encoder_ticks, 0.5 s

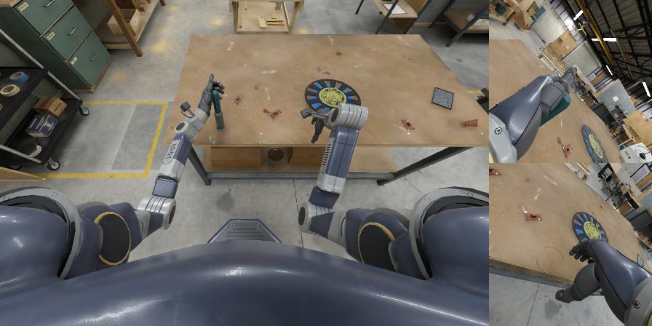R joints 6 19 8 103 -2 -85 0, 510 -287 892, 0 1 -100, 97 -23 0, 80, tips 15 -1 124, 21 94 125, 3 94 125, -13 95 122, -27 92 108. L joints 22 24 -32 63 127 -27 -27, 656 73 960, 37 -93 5, -92 -37 -10, 0, tips 64 -96 80, 23 -80 105, 5 -84 111, -13 -78 106, -32 -69 91. Torso joints 595. Base. Head 0 64. Camera 96 0 1435, 44 0 -90, 0 -100 0
2111,2261,2134,3224,2023,1082,2044,80,15,-1,124,21,94,125,3,94,125,-13,95,122,-27,92,108,2301,2327,1681,2769,3489,1736,1745,0,64,-96,80,23,-80,105,5,-84,111,-13,-78,106,-32,-69,91,595,0,0,2048,2049,2772

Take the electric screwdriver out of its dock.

2111,2261,2134,3224,2024,1082,2044,81,15,-1,124,21,95,125,4,95,125,-13,95,122,-28,96,106,2297,2302,1677,2796,3480,1750,1744,0,65,-97,79,23,-81,105,5,-84,111,-13,-78,106,-32,-69,91,595,0,0,2048,2047,2772
